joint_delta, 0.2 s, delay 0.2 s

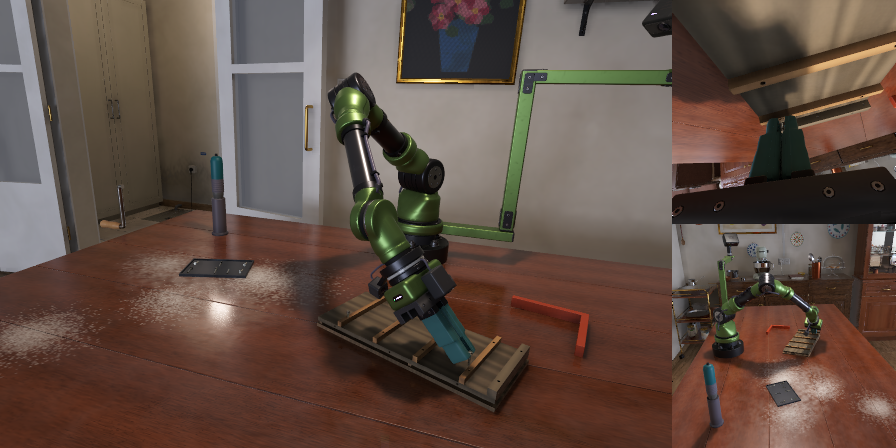R joints 32 52 44 95 6 38 -92, 498 132 50, 18 65 -74, -92 38 11, 6. Camera 1030 119 371, -91 -30 -27, -32 95 3

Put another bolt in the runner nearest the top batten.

R495505498494499499501494
